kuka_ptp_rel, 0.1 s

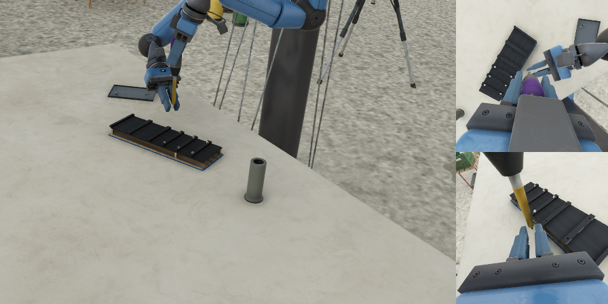R joints -17 0 65 68 -55 81, 411 63 73, 15 84 -53, 98 -18 0, 16. L joints -18 -8 119 9 -93 -25, 416 71 224, 25 -23 -94, -70 -71 -1, 37. Torso joints 816. Base. Camera 1222 1280 735, -57 -67 -48, -79 61 9

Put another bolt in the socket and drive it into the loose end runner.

R: GRIP(14.0)
L: GRIP(27.5)
